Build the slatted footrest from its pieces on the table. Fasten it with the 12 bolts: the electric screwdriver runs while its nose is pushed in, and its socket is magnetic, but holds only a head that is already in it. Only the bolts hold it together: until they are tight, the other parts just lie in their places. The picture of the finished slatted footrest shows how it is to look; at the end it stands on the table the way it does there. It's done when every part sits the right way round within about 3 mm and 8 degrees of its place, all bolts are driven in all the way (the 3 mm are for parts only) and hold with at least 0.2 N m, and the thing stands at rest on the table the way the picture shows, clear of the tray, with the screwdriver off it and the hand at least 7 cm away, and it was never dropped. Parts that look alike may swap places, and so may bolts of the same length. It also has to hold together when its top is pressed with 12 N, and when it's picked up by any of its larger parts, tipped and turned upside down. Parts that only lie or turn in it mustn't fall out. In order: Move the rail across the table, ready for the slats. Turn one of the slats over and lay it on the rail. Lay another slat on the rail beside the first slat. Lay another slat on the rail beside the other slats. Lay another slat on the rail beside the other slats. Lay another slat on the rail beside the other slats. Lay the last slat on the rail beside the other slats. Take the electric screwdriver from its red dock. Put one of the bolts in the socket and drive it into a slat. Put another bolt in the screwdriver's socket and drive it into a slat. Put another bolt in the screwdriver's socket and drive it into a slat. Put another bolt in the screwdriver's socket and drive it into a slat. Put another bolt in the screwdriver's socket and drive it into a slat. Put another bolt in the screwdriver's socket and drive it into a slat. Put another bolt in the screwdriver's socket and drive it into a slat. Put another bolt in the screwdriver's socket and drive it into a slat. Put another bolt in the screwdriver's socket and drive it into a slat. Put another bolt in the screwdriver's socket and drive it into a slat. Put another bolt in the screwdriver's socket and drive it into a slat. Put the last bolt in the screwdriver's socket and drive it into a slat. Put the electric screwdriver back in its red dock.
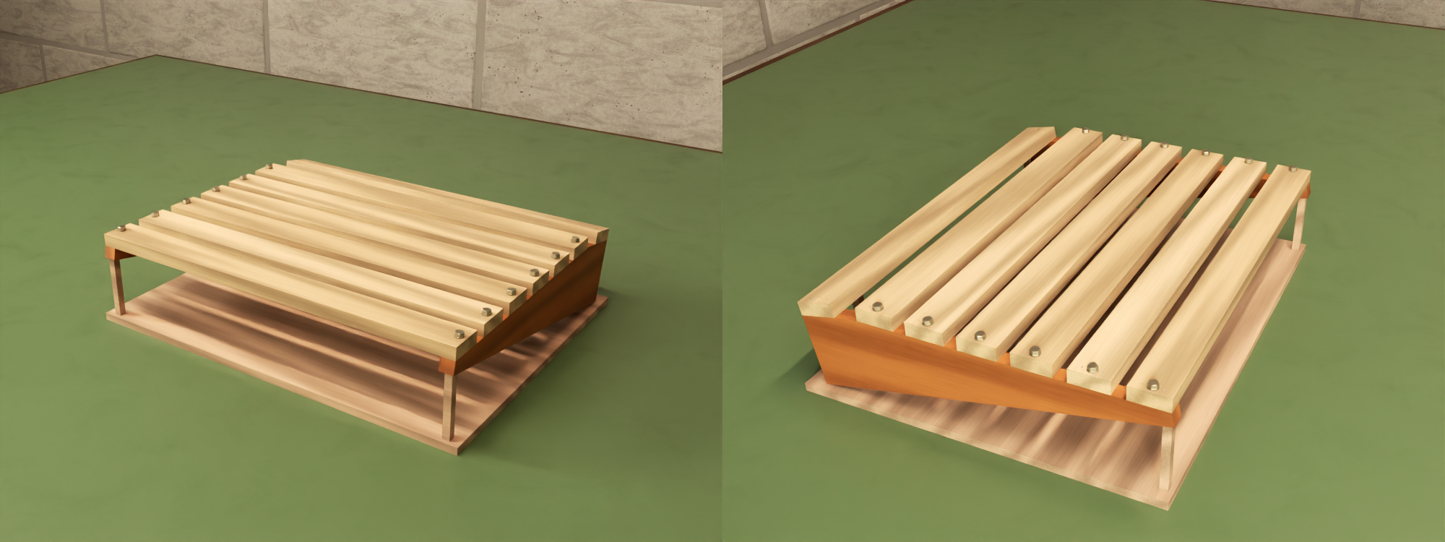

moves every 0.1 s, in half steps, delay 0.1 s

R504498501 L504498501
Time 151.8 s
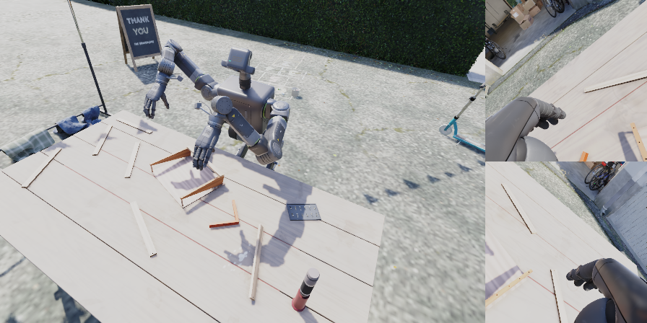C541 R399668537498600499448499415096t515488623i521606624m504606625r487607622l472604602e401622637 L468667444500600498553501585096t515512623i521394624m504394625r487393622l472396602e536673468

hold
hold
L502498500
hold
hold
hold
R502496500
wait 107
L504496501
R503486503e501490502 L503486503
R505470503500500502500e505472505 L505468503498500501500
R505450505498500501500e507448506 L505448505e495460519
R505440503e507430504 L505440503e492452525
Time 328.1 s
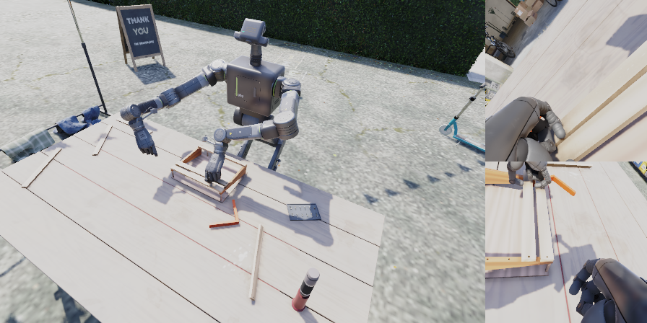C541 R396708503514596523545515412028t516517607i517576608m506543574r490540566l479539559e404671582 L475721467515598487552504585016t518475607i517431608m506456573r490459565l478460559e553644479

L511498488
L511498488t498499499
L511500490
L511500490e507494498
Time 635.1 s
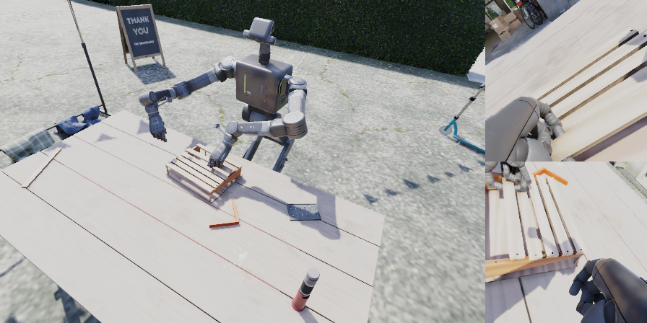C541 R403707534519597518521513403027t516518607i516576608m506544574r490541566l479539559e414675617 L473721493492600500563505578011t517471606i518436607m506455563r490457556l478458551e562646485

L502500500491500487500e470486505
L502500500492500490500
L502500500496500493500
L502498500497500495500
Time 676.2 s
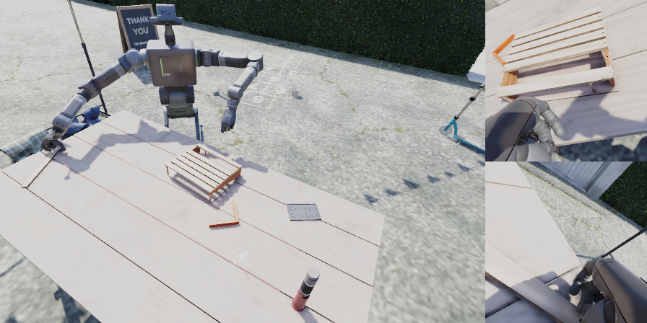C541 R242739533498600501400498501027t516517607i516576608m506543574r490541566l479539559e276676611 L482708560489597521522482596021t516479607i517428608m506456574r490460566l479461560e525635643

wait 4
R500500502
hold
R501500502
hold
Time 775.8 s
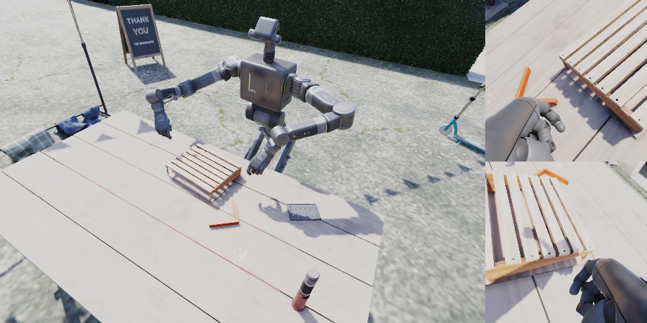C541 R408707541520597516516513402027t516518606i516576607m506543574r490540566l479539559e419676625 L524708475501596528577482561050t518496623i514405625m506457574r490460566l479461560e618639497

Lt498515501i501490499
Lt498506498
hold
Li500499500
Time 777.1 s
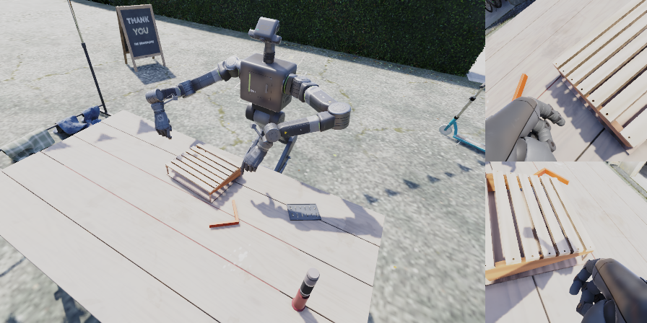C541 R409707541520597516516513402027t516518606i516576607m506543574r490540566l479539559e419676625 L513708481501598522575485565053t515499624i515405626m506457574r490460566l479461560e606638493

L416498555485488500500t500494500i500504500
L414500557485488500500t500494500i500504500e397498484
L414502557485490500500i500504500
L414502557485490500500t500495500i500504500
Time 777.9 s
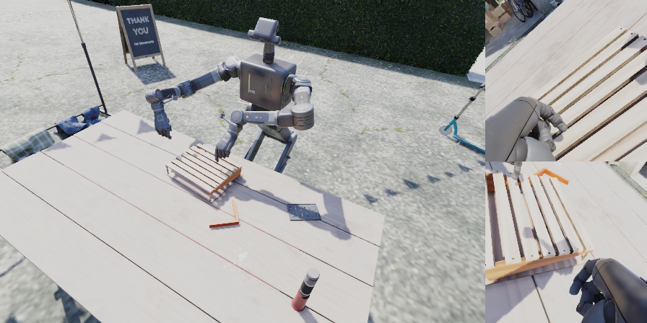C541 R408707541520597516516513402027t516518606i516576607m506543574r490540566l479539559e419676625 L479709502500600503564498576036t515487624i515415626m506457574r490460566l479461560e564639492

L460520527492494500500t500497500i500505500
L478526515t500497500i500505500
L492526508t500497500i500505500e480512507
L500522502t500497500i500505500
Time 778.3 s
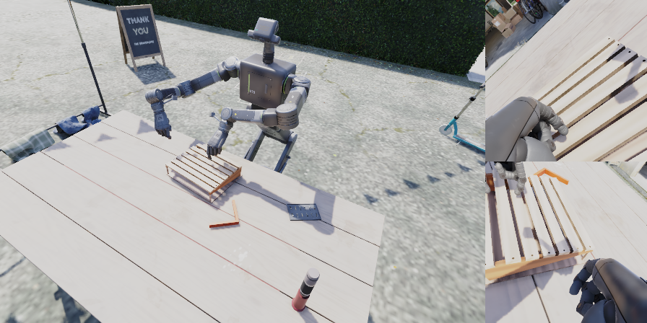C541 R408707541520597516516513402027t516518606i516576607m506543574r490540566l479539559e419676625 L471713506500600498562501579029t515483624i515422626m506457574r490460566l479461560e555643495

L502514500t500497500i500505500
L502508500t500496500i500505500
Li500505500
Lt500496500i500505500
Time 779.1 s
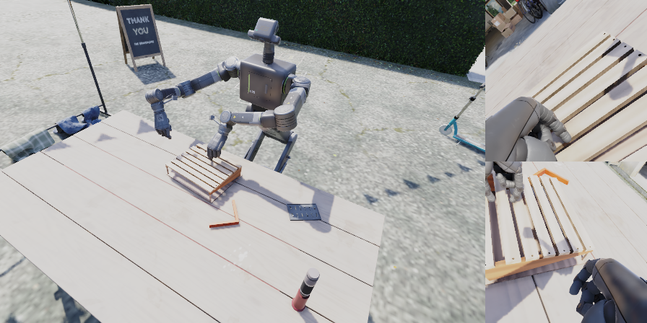C541 R408707541520597516516513402027t516518606i516576607m506543574r490540566l479539559e419676625 L471717507500600498562501579015t515475624i516434626m506457574r490460566l479461560e554644495

L502502500t500496500i500506500
Lt500496500i500506500
L502504500t500496500i501506500
L502504500t500496500
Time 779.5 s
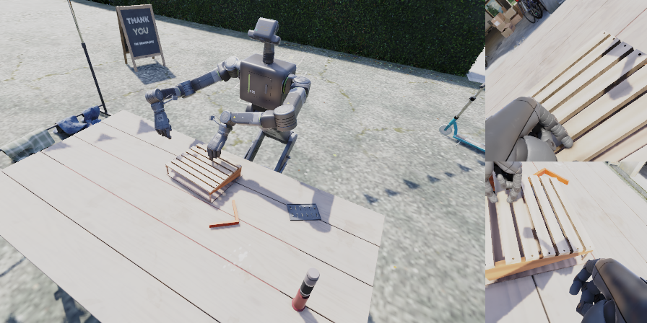C541 R408707541520597516516513402027t516518606i516576607m506543574r490540566l479539559e419676625 L470717507500600498562501579007t515471624i516440626m506457574r490460566l479461560e554644495

L504506501t500496500
Lt500495500
L503504503t500495500
Lt500497500i500502499
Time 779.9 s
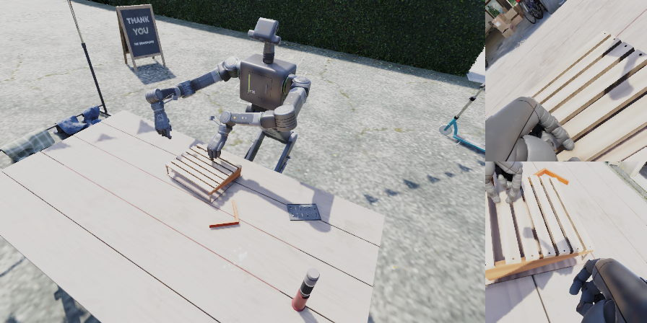C541 R408707541520597516516513402027t516518606i516576607m506543574r490540566l479539559e419676625 L470717506500600498562502579003t515467624i516443626m506457574r490460566l479461560e554645495

Li500504499m500500499r500500499l500500499
L504504501t500499499
L504502501m500500498r500499498l500500498
hold
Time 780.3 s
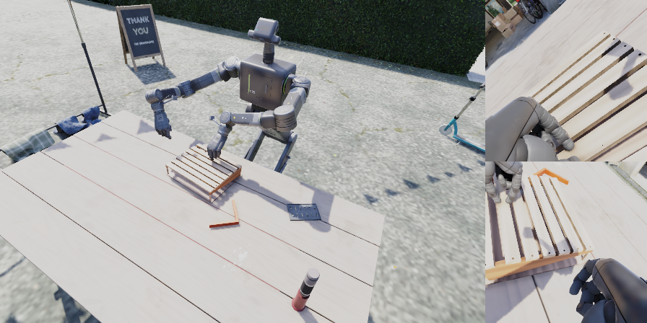C541 R408707541521597516516513402027t516518606i516576607m506543574r490540566l479539559e419676625 L470717506500600498562502579002t515467624i516443626m506457573r490460565l479461558e554645495

hold
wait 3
Le530616505
hold
hold
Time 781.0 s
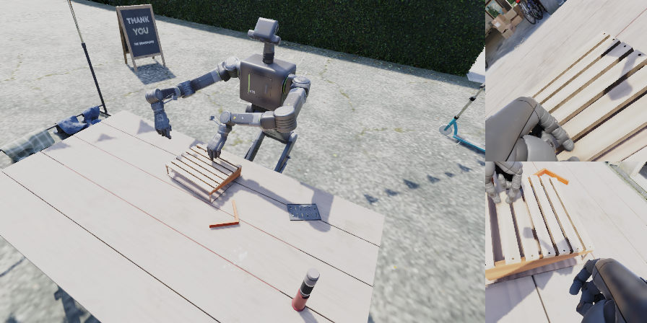C541 R408707541521597516516513402027t516518606i516576607m506543574r490540566l479539559e419676625 L470717507500600498562502578001t515466624i516443626m506457572r490459564l479461558e558658496

hold
hold
Lt500503500i500497499m500500501l500500501
Lt499509500i499489499m500500502r500501502
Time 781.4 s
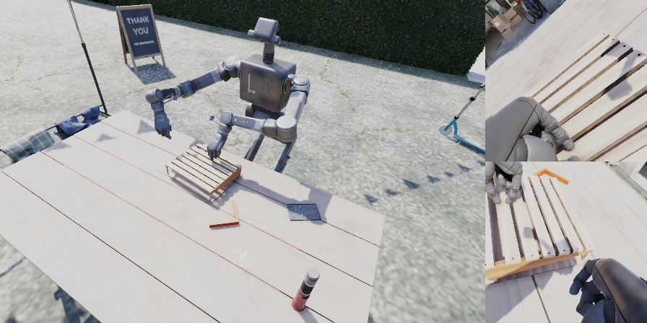C541 R408707541521597516516513402027t516518606i516576607m506543574r490540566l479539559e419676625 L470717507500600498562502579002t515466624i516443626m506457572r490459564l479461558e558659496

Lt499512500i499485499l500500502
Lt500513500i499485500
Lt500507500i499490500
Lt500502500i499490501
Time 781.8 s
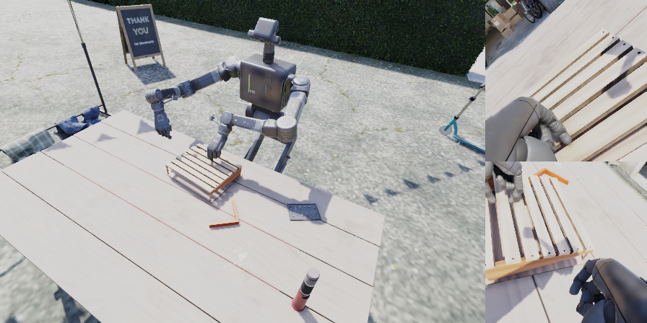C541 R408707541520597516516513402027t516518606i516576607m506543574r490540566l479539559e419676625 L471718507500600498562501579017t515477624i516434624m506457574r490460566l479461559e558659496

Li499490501
Li499489501
L501494496i499488502
L503486497i499487502
L506476493i499487502
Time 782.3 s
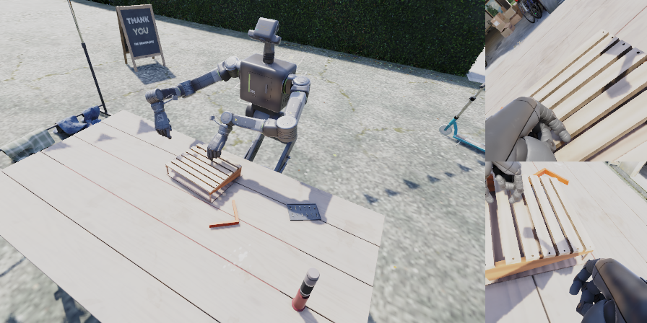C541 R408707541521597516516513402027t516518606i516576607m506543574r490540566l479539559e419676625 L471717507500600498562501578021t515479624i515429625m506457574r490460566l479461560e558659496

L517468490502502500500i499491501
L533462484506504501500i500504500
L553466470508506502500i500508499
L575476455512508501500e594480478
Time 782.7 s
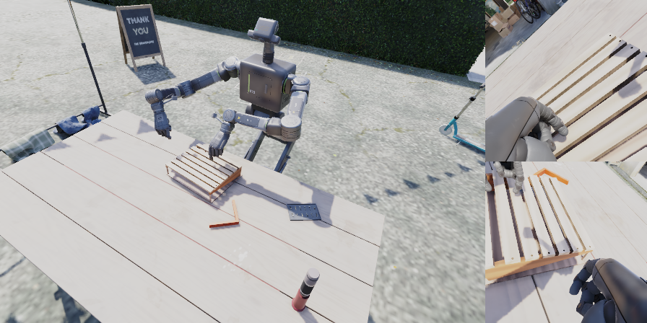C541 R408707541521597516516513402027t516518606i516576607m506543574r490540566l479539559e419676625 L476711503500600501564500577024t515479624i515424626m506457574r490460566l479461560e566656493

L590488446515510500500
L597494442516512502500
L601498441516512502500e626486501
L601496441516512500500
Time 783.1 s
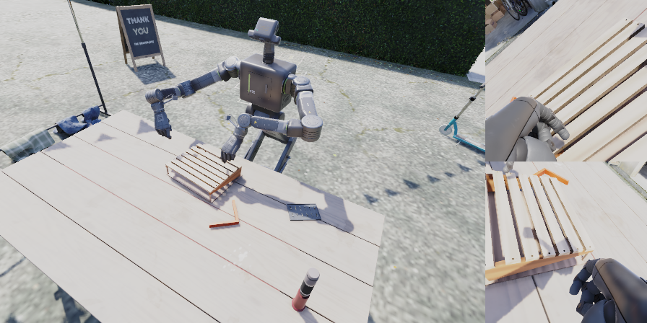C541 R408707541521597516516513402027t516518606i516576607m506543574r490540566l479539559e419676625 L492710494499600510569493572022t515479624i515427625m506457574r490460566l479461560e584653490

L599492440516512500500
L598492440516512502500
L593494443514510501500
L585496447514510501500
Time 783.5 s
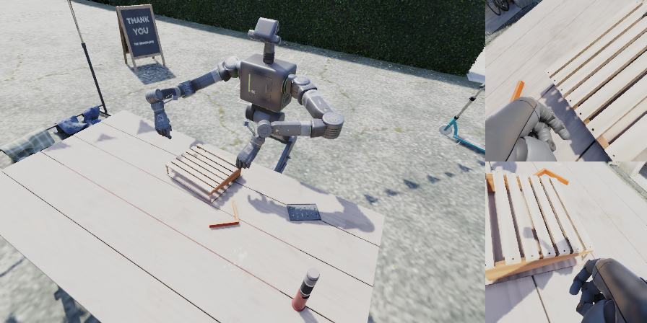C541 R408707541520597516516513402027t516518606i516576607m506543574r490540566l479539559e419676625 L514709481500598522575485565022t515479624i515427625m506457574r490460566l479461560e611650495

L568496457512508501500
L549496469508506500500
L529496483504504499500
hold
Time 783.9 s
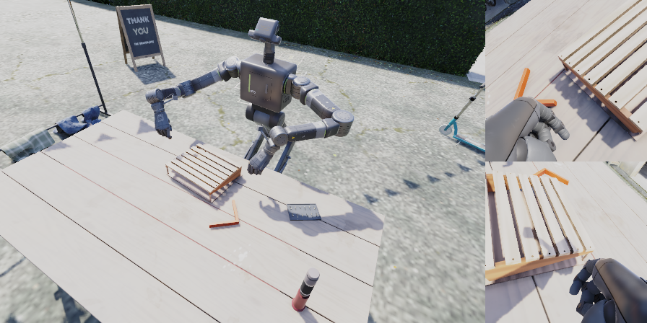C541 R409707541520597516516513402027t516518606i516576607m506543574r490540566l479539559e419676625 L524708475501596528578482561022t515479624i515427625m506457574r490460566l479461560e619649498

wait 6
L502498500
hold
hold
hold
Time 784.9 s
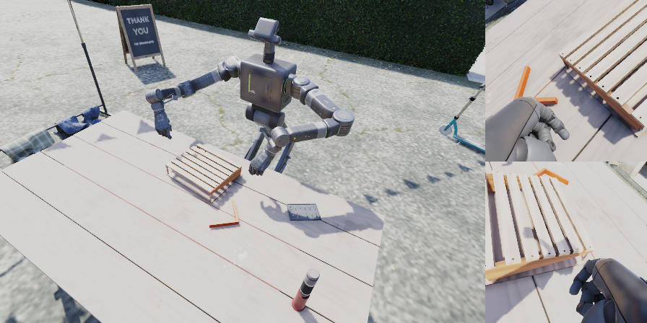C541 R409707541520597516516513402027t516518606i516576607m506543574r490540566l479539559e419676625 L525709474501596528578481560022t515479624i515427625m506457574r490460566l479461560e619649498

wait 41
B502504505
B505511513
L502500499 B508521523
B510529532
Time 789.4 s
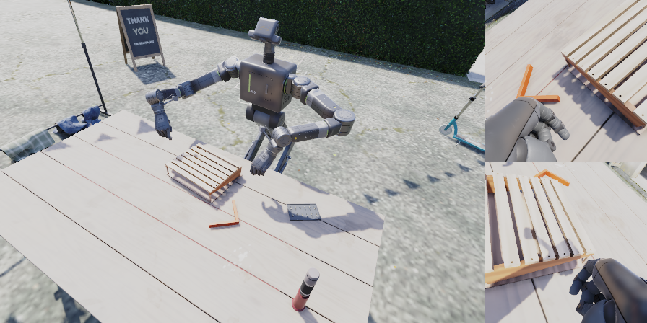C541 R410707538520597516518512402027t516518606i516576607m506543574r490540566l479539559e420676621 L528708473501596528577481561022t515479624i515427625m506457574r490460566l479461560e622649497

B513537541
B516544549
B518550556
B519556562
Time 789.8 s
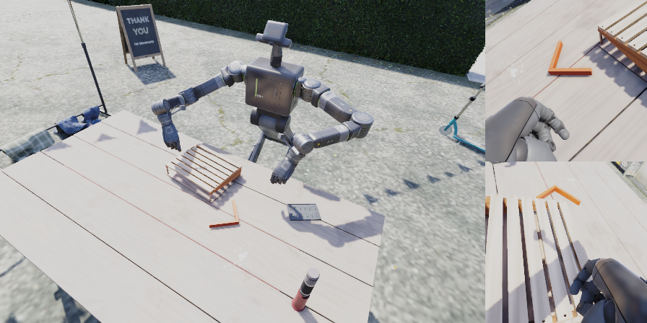C541 R429707510518597519529513405027t516518606i516576607m506543574r490540566l479539559e428676595 L553709459498596528569481570022t515479624i515427625m506457574r490460566l479461560e644649495

B520561567
B522564571
B522567574
B522568575
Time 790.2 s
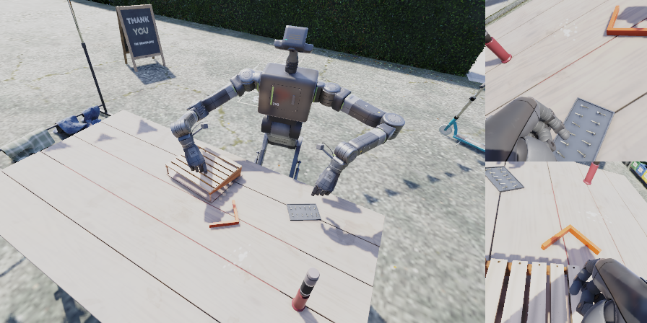C541 R467707469514597522547513412027t516518606i516576607m506543574r490540566l479539559e450676552 L598709443492596527554481582022t515479624i515427625m506457574r490460566l479461560e681649496

B522568576
B522567576
B522565573
B521563570
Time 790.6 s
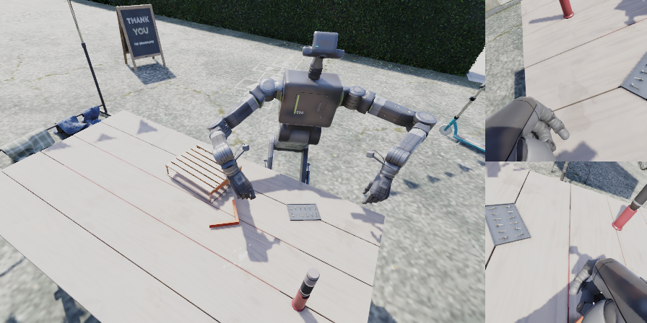C541 R525707429508597525567513427027t516518606i516576607m506543574r490540566l479539559e493676501 L659709436486596524533481593022t515479624i515427625m506457574r490460566l479461560e730649510

B520559565
B518552558
B516546551
B514539543
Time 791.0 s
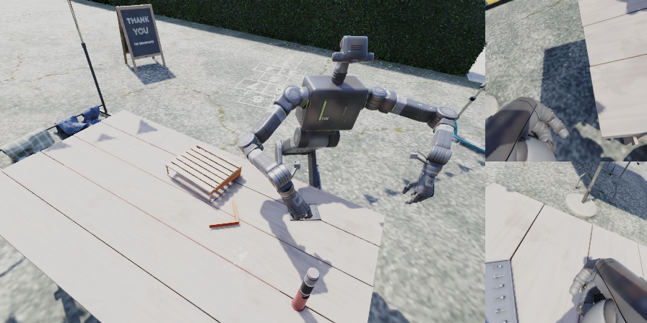C541 R570707411504597526578513439027t516518606i516576607m506543574r490540566l479539559e520676480 L701709440481596522517481597022t515479624i515427625m506457574r490460566l479461560e754649522

B512532536
B509523527
B506515517
B503506507
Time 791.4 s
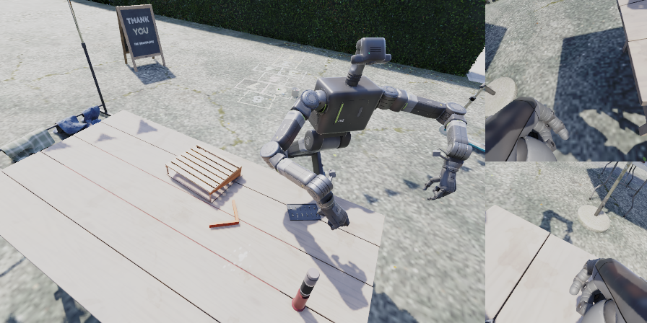C541 R600707403501597526584513448027t516518606i516576607m506543574r490540566l479539559e543676467 L727709446479596519506481598022t515479624i515427625m506457574r490460566l479461560e771649533

B507495501
B516483500
R495502495500500500500 B526475500
B529472499
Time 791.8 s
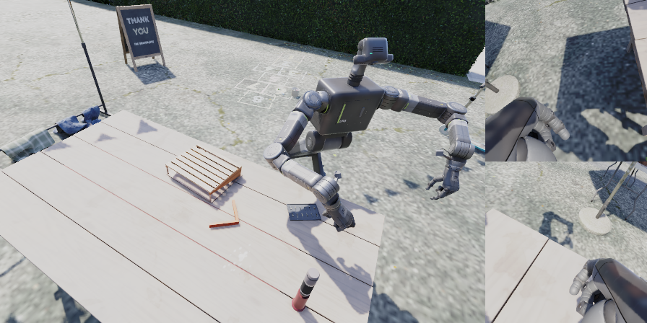C541 R601706400501597525585513449027t516518606i516576607m506543574r490540566l479539559e543676462 L728708445479596519505482598022t515479624i515427625m506457574r490460566l479461560e771649531

B524477499
B512488500
hold
hold
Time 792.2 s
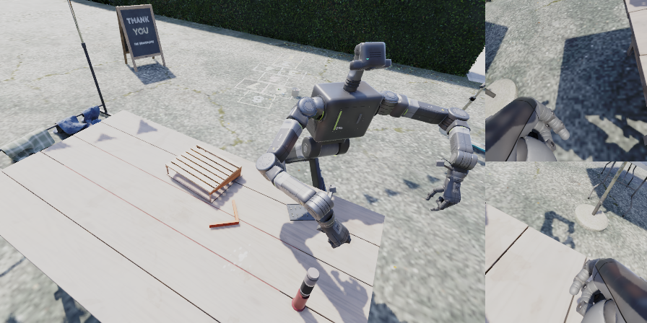C541 R593709385501596527585513449027t516518606i516576607m506543574r490540566l479539559e537676450 L720709431480596520505480598022t515479624i515427625m506457574r490460566l479461560e764649520

hold
hold
hold
hold
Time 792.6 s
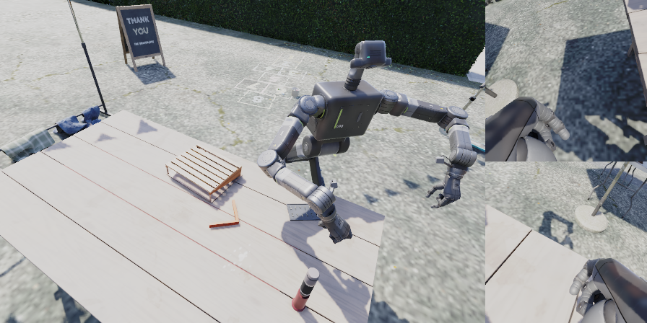C541 R595707388500597526585513449027t516518606i516576607m506543574r490540566l479539559e537676451 L721708433479596519505482598022t515479624i515427625m506457574r490460566l479461560e765649520

hold
R500494506
hold
hold
